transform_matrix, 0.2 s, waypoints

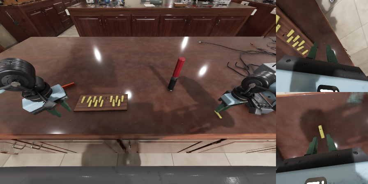R 466 -458 39, 0 0 -100, -17 98 0, 30. L 409 328 123, 0 0 -100, -65 76 0, 30. Base. Head 0 50. Camera 207 0 497, 64 0 -77, 0 -100 0
right matrix: -0.985 -0.174 0.001 0.466 -0.174 0.985 0.004 -0.458 -0.002 0.004 -1.000 0.039; gripper: 0.030
left matrix: -0.764 -0.646 0.002 0.409 -0.646 0.764 -0.004 0.328 0.001 -0.004 -1.000 0.123; gripper: 0.030
base: 0.000 0.000 0.000
head: -0.002 0.873

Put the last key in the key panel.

right matrix: -0.984 -0.177 0.002 0.466 -0.177 0.984 0.005 -0.457 -0.003 0.004 -1.000 0.025
